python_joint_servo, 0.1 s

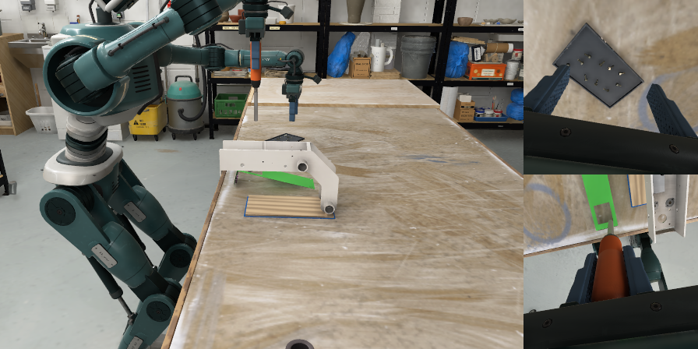R joints 119 10 -90 80 -63 99 72, 427 10 368, 0 -1 -100, 0 -100 1, 29. L joints 73 52 -68 64 -103 92 2, 549 427 113, 0 0 -100, -14 -99 0, 91. Torso joints 355. Base. Camera 487 -1218 560, -3 92 -39, 100 4 0
right.servo_j([2.072, 0.177, -1.576, 1.398, -1.092, 1.736, 1.264])
right.gripper.move(0.029)
left.servo_j([1.266, 0.899, -1.192, 1.114, -1.799, 1.608, 0.036])
left.gripper.move(0.091)
torso.move(0.355)
base.move(0.000, 0.000, 0.000)

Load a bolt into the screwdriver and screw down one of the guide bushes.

right.servo_j([2.073, 0.177, -1.575, 1.397, -1.091, 1.738, 1.263])
right.gripper.move(0.000)
left.servo_j([1.247, 0.913, -1.177, 1.133, -1.804, 1.606, 0.310])
left.gripper.move(0.051)
